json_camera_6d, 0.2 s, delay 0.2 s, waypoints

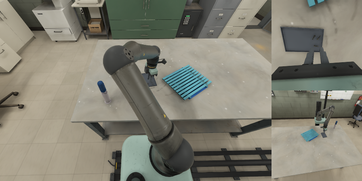R 106 -87 807, -1 63 77, 32 74 -60, 18. Base. Camera 673, 0 -57 -82
{"arm": {"position": [0.106, -0.087, 0.807], "rotation": [0.949, -0.239, 0.205, 0.315, 0.735, -0.600], "gripper": 0.018}, "base": [0.000, 0.000, 0.000]}

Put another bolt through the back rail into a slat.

{"arm": {"position": [0.104, -0.088, 0.811], "rotation": [0.747, -0.389, 0.539, 0.665, 0.441, -0.603], "gripper": 0.018}, "base": [0.000, 0.000, 0.000]}
